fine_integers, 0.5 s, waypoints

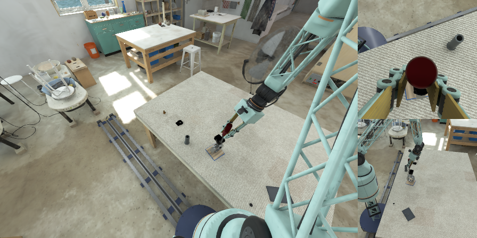R 568 19 324, -17 35 -92, 89 45 0, 34. Base. Head 12 50. Camera 56 226 1014, 63 13 -77, 21 -98 0
56797,1863,32430,-14659,-23703,-2963,3438,0,0,0,2098,8743

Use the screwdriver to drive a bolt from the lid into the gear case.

56791,1880,32256,-14656,-23701,-2961,1991,1,1,0,2092,8746
